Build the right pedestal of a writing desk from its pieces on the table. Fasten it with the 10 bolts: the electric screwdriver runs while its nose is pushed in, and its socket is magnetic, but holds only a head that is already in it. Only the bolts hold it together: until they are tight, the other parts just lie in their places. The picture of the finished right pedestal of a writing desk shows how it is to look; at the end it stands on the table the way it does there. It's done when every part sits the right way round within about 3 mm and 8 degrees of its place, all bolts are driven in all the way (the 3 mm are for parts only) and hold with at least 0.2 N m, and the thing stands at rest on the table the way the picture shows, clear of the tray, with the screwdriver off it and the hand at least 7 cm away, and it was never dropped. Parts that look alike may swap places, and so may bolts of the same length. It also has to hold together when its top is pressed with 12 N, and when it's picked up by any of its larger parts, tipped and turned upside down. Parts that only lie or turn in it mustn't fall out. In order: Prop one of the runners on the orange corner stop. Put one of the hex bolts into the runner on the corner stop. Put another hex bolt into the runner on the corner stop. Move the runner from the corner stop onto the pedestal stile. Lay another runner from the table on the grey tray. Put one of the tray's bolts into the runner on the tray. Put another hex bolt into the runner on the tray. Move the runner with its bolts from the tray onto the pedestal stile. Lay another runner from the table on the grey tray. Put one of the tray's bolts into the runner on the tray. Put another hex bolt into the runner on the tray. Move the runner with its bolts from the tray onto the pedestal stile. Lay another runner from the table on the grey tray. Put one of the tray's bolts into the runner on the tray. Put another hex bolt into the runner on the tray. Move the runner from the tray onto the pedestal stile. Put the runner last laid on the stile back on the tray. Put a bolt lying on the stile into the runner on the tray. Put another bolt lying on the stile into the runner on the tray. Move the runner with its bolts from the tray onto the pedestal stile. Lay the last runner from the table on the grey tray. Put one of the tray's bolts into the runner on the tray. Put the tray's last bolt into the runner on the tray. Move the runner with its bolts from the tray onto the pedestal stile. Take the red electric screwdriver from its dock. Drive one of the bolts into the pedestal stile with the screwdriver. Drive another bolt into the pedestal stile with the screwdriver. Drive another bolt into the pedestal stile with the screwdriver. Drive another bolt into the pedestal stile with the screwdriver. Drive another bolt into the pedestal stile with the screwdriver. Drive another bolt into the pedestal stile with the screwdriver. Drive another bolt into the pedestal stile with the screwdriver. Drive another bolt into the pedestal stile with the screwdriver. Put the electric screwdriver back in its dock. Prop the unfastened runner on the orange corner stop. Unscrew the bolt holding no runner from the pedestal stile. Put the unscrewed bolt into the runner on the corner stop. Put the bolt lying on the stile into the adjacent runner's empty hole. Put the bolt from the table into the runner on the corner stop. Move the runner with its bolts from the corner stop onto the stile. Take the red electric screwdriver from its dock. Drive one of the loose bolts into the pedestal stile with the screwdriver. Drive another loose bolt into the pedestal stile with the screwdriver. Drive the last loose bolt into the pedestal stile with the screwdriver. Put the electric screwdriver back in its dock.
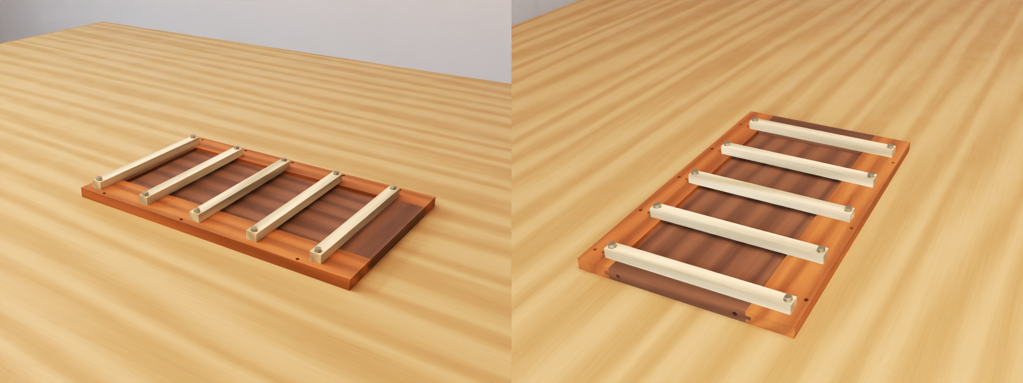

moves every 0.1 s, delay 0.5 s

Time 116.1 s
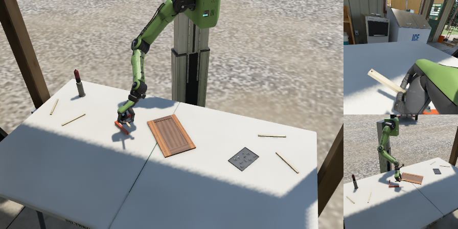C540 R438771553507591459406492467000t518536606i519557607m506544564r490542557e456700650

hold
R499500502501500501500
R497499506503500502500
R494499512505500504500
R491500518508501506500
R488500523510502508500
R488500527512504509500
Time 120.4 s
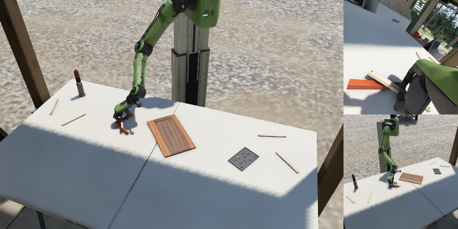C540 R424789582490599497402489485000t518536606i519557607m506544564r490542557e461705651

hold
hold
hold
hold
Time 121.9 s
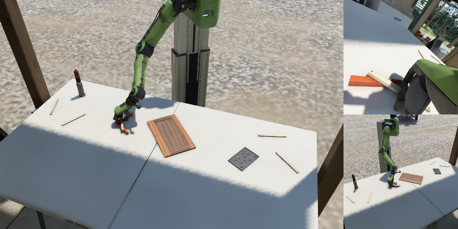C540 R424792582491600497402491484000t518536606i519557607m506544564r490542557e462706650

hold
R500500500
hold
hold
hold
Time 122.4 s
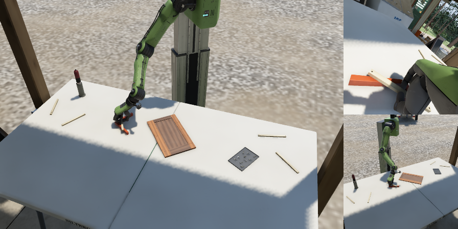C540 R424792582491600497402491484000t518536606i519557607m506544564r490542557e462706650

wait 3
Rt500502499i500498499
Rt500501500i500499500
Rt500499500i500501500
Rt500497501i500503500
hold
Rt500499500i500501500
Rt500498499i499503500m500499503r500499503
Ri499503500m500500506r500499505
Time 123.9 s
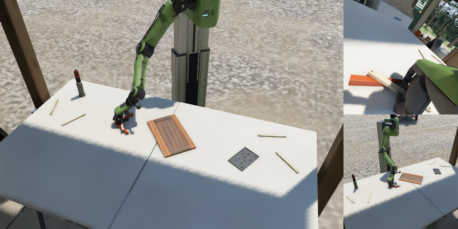C540 R424792582491600497402491484004t518533607i518560607m506544564r490542557e462706650

R500498501m500500502r500500502
R500496501
R501494500500500501500
R500492500500500501500
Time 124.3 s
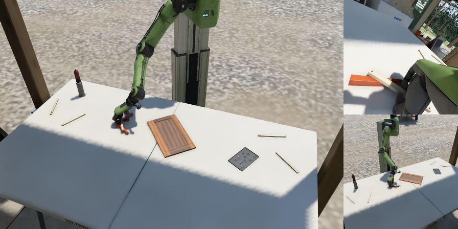C540 R424792582491600497402491484007t518531606i518563608m506543572r490541564e462706650

R500489500500500502500
R500484501499500503500
R501482501499500503500
R500489501
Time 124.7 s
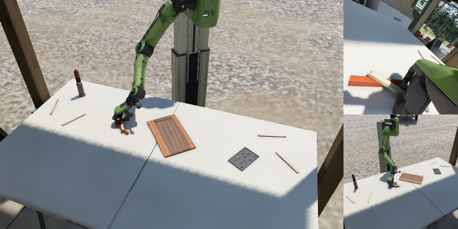C540 R424791582490600497402490484008t518531606i518564608m506543574r490540566e461706651

hold
hold
R501500499
hold
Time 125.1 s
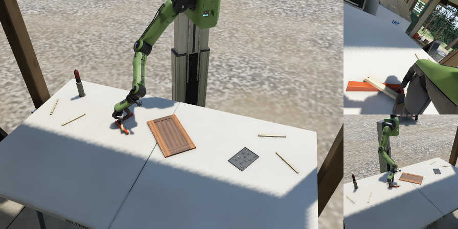C540 R424784582486599496402486484008t518531606i518564608m506543574r490540566e458703653

hold
hold
hold
hold
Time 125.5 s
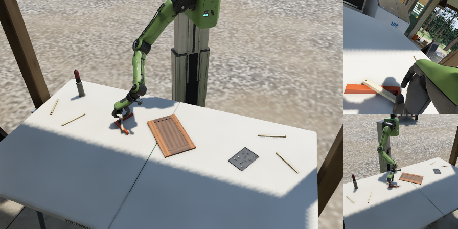C540 R424784582486599496402486484008t518531606i518564608m506543574r490540566e457703654

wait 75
Rt500501500i500498500
R502499496499499500500t500502499i500498499
R504497490497497499500t500506498i501495498m500500497r500500497
R506494483495495498500t501510496i502491496
R508493478494494498500t501512495i502490495m500500497r500500497
R509493476494494497500t501510496i501491496m500500497r500500497
R509493476493494497500m500500497
R507494480494494498500t499493504i499506505m500500503r500500502
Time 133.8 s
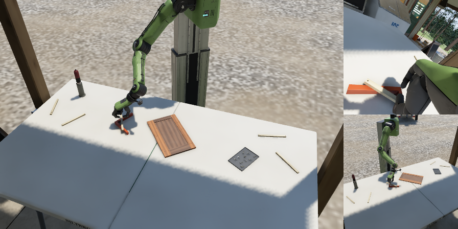C540 R425783580487599494403486482004t518533605i518561607m506543574r490540565e457703653

R505495486496496498500m500499504r500500505
R503497493497498499500
Rm500501502
hold
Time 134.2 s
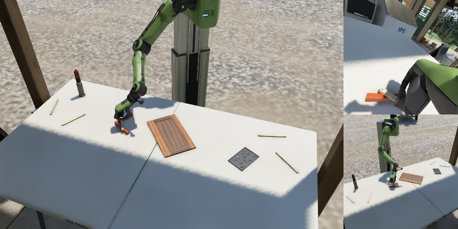C540 R429780569492598484404488475000t519542603i519554604m507543569r490540561e458702651

hold
hold
B500500501
R503499498 B502500507
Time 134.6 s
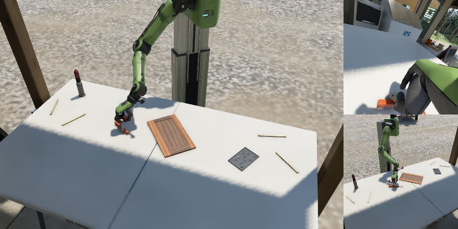C540 R430779565494598479405488471002t518535606i519559608m507543574r490540566e458702650

R508499493501498500500 B505500517
R515499486501496499500 B508500529
R521498483501496499500 B510500540
R523498483501495498500 B513501550
R523498485501495498500 B515501558
R521498487501495499500 B517501565
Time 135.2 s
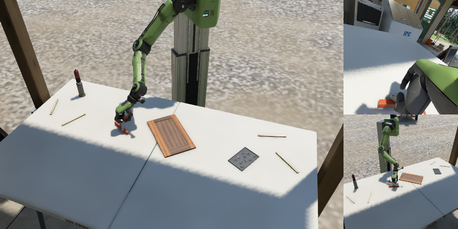C540 R433779563495598479405489470002t518535606i519560608m507544574r490540566e460703647

R518498491501496499500 B519501570
R516499493500497499500 B520501575
R514499495500497499500 B521502578
R511499498 B521502579
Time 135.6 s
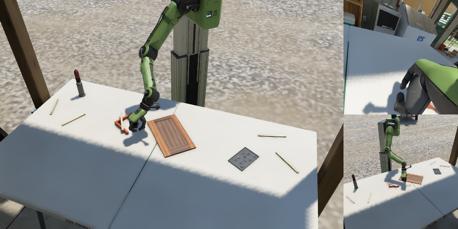C540 R463778538501598480413491451002t518535606i519560608m507544574r490540566e476705626

R506499499500499500500 B520502576
R499500501500500500500 B519501573
R494499502499501500500 B519501569
R491499501499502500500 B517501564
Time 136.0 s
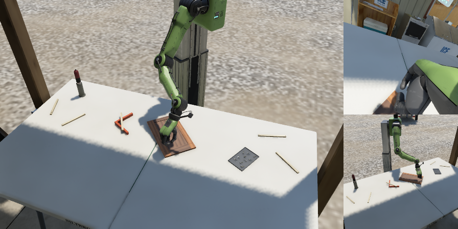C540 R512778514508598483429494429002t518535606i519560608m507544574r490540566e502707603

R489500500499502500500 B515501557
R484501500499503501500 B513501547
R479501500499504501500 B510501536
R475501499499505501500 B507501526
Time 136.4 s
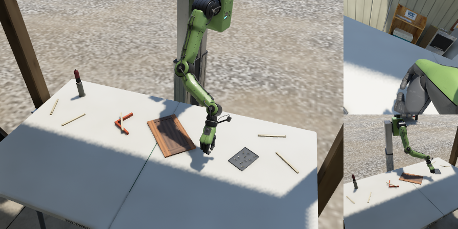C540 R561778503512598486448494415002t518535606i519560608m507544574r490540566e529707588

R472501498498505501500 B504500515
R471502498498505500500
R474502498498505500500
R481501499499504500500
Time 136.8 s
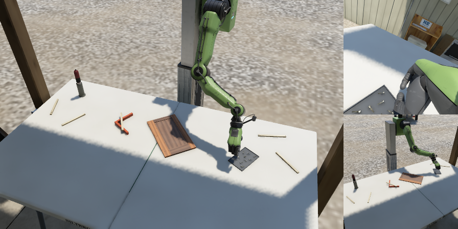C540 R590778502513598486459492409002t518535606i519560608m507544574r490540566e545705581

R490500500
R496500500
R499499499500500501500
hold
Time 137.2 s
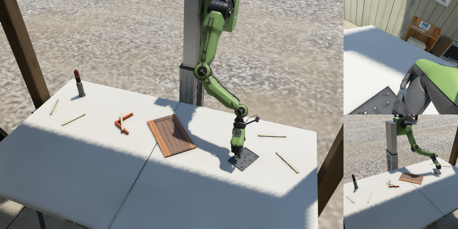C540 R588779501512598483457490410002t518535606i519560608m507544574r490540566e543703580

R500499500500500500500
hold
hold
hold
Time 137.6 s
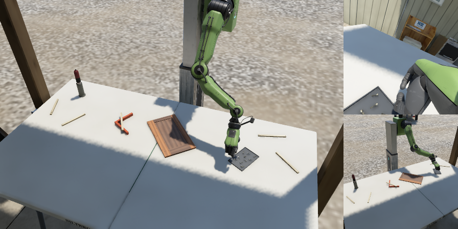C540 R582779501511598482454489412002t518535606i519560608m507544574r490540566e540702580

hold
R500504503501499500500
R500509506501497500500
R500516510502494499500
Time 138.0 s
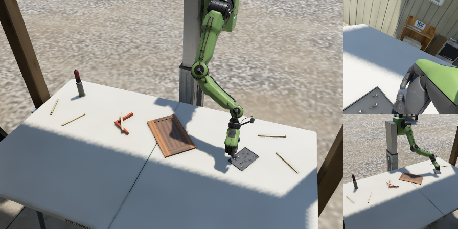C540 R582779500510598482454488412002t518535606i519560608m507544574r490540566e540702580

R501521514503493499500
R501520513503494499500
R500515509502495499500
R500509506
R500503503
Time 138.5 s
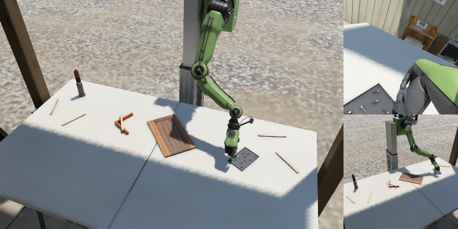C540 R582783503512598484458490410002t518535606i519560608m507544574r490540566e540703581

hold
hold
hold
hold
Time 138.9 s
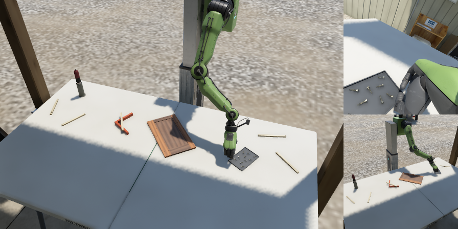C540 R582789507514598488464494407002t518535606i519560608m507544574r490540566e540706584

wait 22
R501502500500502499500
R503504499500505496500
R506507498501506496500
R510511496502504498500
R509512496502501499500
R504509498
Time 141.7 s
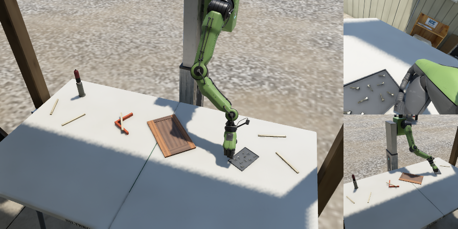C540 R582790507514598488464494407002t518535606i519560608m507544574r490540566e541706584

R500506500
R500502500500500500500
hold
hold
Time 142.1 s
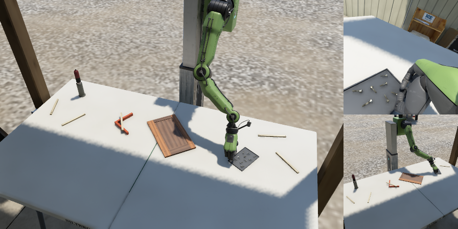C540 R585793506518598489458497409002t518535606i519560608m507544574r490540566e546708584

hold
hold
hold
hold
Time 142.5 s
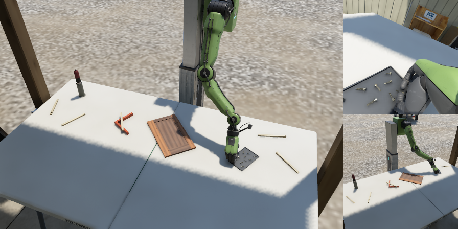C540 R586796506518598490458499409002t518535606i519560608m507544574r490540566e550709584

R500501500500500500500
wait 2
R501500500
R501501500
hold
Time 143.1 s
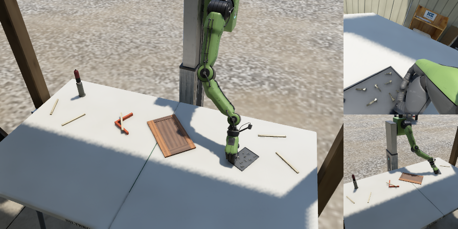C540 R586796506518598490458499409002t518535606i519560608m507544574r490540566e550709584

R500501500
R500501500500500500500
R500500500
hold
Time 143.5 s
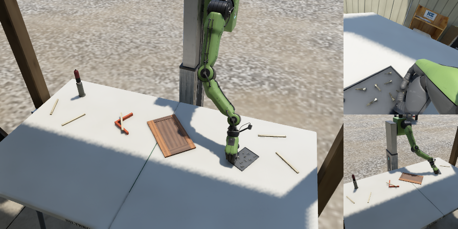C540 R586796506518598491458499409002t518535606i519560608m507544574r490540566e550709584

Ri499500500
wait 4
R500499500
R500496500
R500494500499500500500
R500492501
R500493501
R501496500500500500500
